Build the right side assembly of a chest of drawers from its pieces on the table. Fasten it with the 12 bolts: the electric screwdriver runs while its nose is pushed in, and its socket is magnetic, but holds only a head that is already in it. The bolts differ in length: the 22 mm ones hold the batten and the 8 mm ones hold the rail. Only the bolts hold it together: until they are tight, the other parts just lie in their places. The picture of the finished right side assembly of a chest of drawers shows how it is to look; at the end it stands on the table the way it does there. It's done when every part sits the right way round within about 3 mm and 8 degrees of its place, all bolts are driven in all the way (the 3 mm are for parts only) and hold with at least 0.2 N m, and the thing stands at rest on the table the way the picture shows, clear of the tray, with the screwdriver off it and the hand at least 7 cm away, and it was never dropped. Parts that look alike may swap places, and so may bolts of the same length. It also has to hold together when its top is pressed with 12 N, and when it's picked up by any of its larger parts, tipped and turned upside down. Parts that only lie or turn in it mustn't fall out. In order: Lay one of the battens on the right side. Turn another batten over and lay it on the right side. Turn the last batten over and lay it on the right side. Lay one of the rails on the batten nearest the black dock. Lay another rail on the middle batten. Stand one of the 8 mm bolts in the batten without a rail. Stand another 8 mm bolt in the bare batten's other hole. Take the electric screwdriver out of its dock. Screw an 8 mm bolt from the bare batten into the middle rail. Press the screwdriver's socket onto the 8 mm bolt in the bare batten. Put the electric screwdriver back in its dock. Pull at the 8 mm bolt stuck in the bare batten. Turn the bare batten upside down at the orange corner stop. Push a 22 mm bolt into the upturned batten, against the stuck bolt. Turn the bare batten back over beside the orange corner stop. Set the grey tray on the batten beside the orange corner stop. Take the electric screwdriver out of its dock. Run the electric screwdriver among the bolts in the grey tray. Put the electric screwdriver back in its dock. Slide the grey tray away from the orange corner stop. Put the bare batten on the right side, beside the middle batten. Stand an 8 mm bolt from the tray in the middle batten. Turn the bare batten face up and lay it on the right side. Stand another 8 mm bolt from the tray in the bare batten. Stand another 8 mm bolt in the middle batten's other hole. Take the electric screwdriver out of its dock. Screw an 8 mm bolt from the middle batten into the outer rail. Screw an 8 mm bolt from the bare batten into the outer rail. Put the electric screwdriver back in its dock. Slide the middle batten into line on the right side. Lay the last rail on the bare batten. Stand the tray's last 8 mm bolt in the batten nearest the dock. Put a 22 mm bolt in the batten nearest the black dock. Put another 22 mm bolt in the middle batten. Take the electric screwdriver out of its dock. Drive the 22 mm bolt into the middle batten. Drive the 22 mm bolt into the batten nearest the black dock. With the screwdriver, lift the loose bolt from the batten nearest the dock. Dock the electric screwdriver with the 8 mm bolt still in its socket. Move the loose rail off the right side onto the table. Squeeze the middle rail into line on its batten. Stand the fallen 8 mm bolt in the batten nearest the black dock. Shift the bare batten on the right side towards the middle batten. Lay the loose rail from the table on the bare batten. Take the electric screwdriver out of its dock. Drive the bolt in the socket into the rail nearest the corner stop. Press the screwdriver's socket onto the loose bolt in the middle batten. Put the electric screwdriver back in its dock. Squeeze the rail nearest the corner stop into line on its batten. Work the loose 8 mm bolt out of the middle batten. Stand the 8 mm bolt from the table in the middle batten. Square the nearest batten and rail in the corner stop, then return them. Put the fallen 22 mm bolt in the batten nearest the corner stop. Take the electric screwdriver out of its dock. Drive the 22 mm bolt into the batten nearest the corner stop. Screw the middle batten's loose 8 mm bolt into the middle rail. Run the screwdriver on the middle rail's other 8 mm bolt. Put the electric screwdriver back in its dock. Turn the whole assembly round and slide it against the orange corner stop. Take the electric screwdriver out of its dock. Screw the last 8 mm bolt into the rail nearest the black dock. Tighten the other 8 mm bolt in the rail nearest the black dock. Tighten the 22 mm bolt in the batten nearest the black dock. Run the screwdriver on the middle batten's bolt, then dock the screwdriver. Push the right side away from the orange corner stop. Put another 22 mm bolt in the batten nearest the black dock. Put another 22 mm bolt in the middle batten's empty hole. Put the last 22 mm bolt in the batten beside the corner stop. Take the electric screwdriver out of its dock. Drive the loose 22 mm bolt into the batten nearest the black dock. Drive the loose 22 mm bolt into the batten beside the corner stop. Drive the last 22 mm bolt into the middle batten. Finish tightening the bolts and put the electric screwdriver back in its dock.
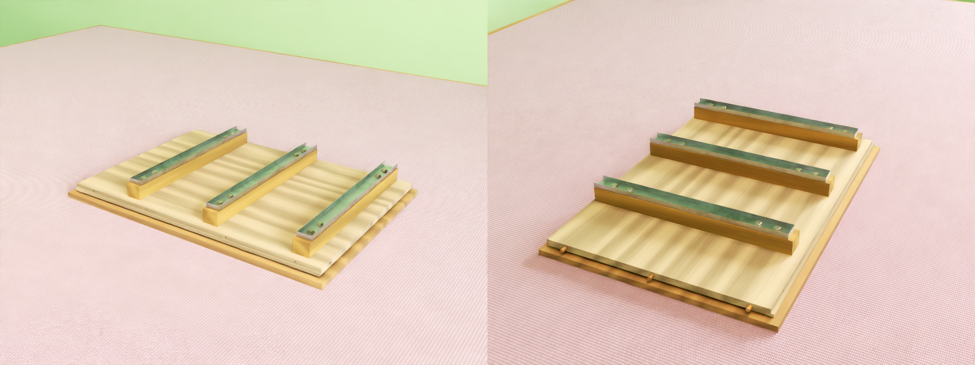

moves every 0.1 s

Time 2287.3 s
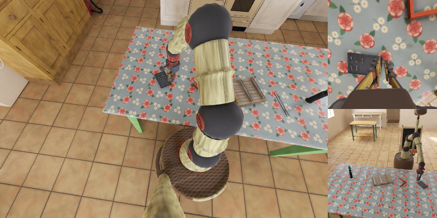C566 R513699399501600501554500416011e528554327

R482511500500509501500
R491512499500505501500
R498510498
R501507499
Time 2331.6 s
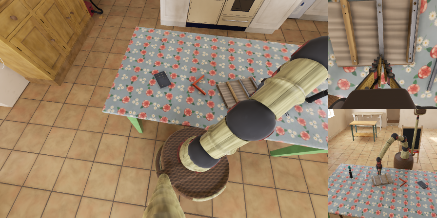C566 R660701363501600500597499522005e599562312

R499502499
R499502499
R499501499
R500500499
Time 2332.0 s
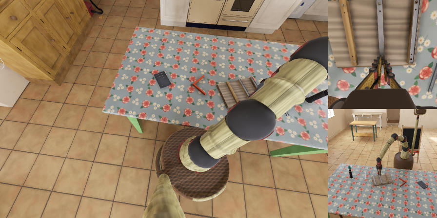C566 R660702363501600500597499522005e599563312

R499500499
R499500499
hold
R500500499
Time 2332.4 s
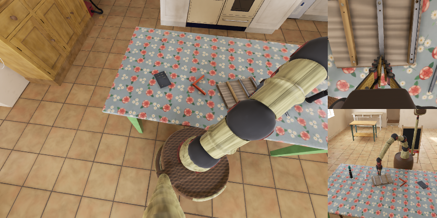C566 R660703363501600500597499522005e600563313

hold
hold
hold
hold
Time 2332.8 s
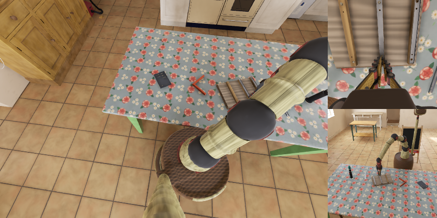C566 R660703363501600500597499522005e600563313

hold
hold
hold
hold
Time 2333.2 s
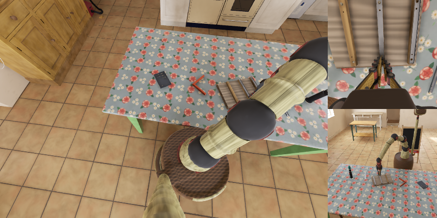C566 R660703363501600500597499522005e600563313

hold
hold
hold
hold
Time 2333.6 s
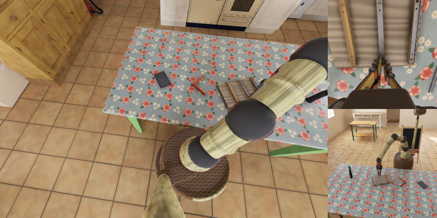C566 R660703363501600500597499522005e600563313

hold
hold
hold
hold
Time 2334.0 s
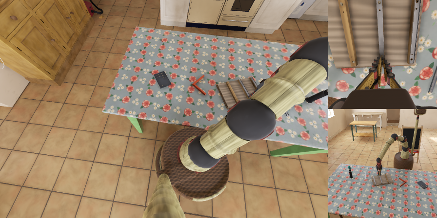C566 R660703363501600500597499522005e600563313

hold
hold
hold
hold
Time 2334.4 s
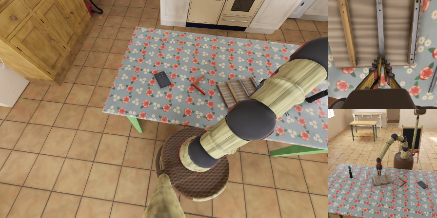C566 R660703363501600500597499522005e600563313

hold
hold
hold
hold
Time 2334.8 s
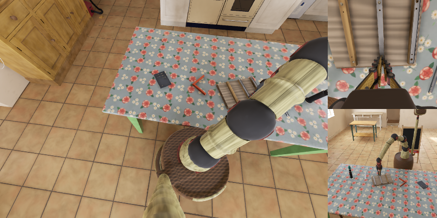C566 R660703363501600500597499522005e600563313

hold
hold
hold
hold
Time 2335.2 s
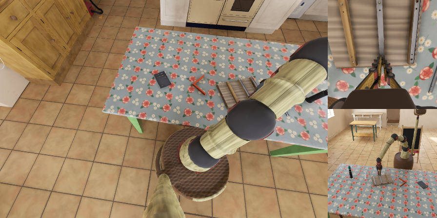C566 R660703363501600500597499522005e600563313

R499498499500500500503
hold
hold
R499496499
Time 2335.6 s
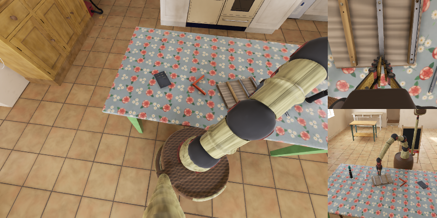C566 R660703363501600500597499522008e600563313

R500495499
R500493499
R500493498
R500494498
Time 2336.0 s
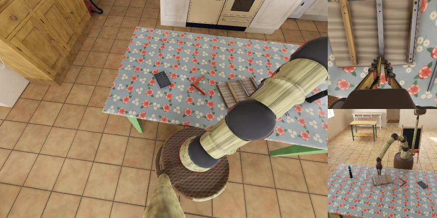C566 R660701363501600500597499522008e599562312

R500496498
R499497499
hold
R499498499
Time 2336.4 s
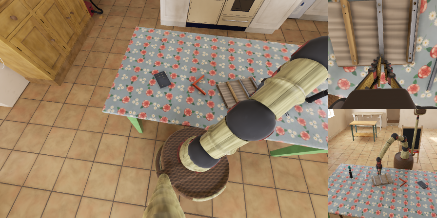C566 R660701362501600500597499522008e599562312

hold
hold
hold
hold
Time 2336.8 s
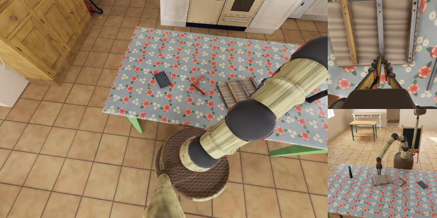C566 R660701362501600500597499522008e599562312

hold
hold
hold
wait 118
R499496499
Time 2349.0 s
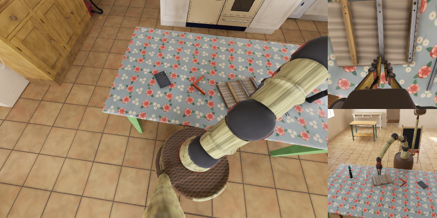C566 R660701362501600500597499522008e599562312

R499494499
R500489499
R500485499
R500482499
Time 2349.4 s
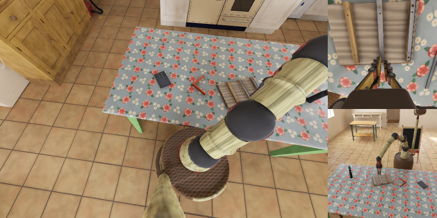C566 R660697362501600500597499522008e598560311

R500481499
R500483499
R499488499
R499494498
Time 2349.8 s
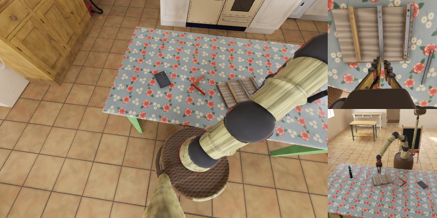C566 R661691362501600500597499522008e596557309

hold
hold
R499498499
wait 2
B499497500
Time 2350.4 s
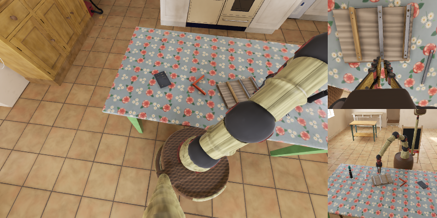C566 R660691362501600500597499522008e596557309

B496492500
B493487500
B490482500
B488476500
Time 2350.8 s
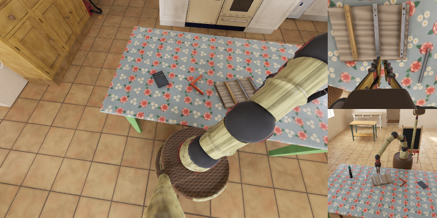C566 R661690362501600500597499522008e597557309

B486471499
B483467499
B481464500
B480461500
